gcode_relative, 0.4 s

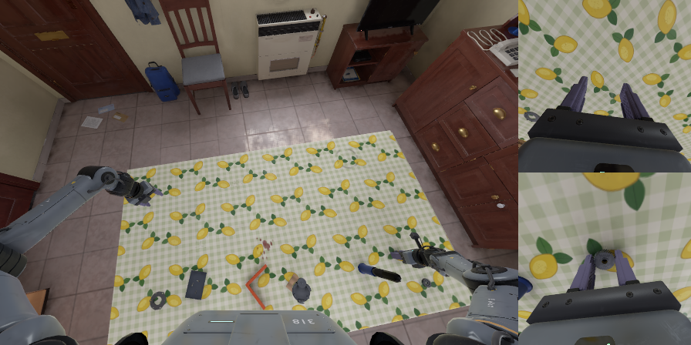R 145 -703 15, 0 1 -100, 17 -98 -1, 37. L 398 500 173, -1 -1 -100, 71 -70 0, 60. Base. Head 0 69. Camera 216 0 981, 36 0 -93, 0 -100 0

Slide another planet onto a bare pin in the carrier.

T1 G91 G1 X0.0 Y-0.2 Z5.1 A0.0 B0.0 C0.0 S27.4
